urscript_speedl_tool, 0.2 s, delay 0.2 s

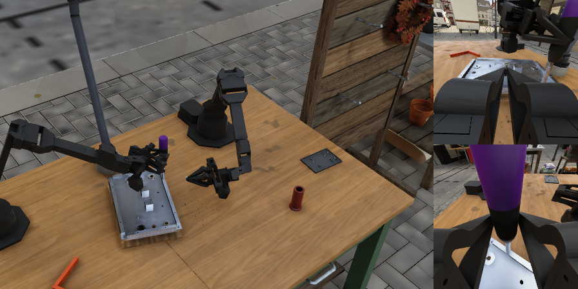R -104 1258 1492, 57 36 74, 80 -1 -61, 31. L -8 1296 1408, -97 11 -23, -24 0 97, 2. Camera 2194, 4 63 78, 100 -7 0

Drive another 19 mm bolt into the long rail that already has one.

speedl(in_tool([0.016, 0.002, -0.005, 0.00, -0.02, 0.03]), a=5) # right
rq_move(174) # right
speedl(in_tool([0.000, 0.000, 0.000, 0.00, 0.00, 0.00]), a=5) # left
rq_move(255) # left
